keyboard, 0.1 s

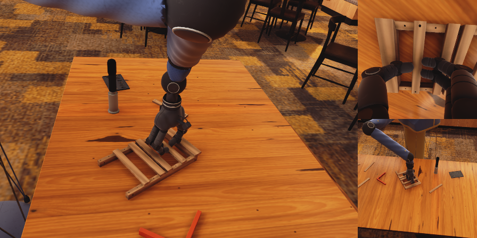R 26 679 763, 0 100 0, -75 0 -67, 15, tips 0 -20 158, 15 18 160, -15 18 160. Base. Camera 708, 6 58 81, 100 -10 0

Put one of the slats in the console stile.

> z3 thumb 0 -1 0 index 0 1 0 middle 0 2 -1
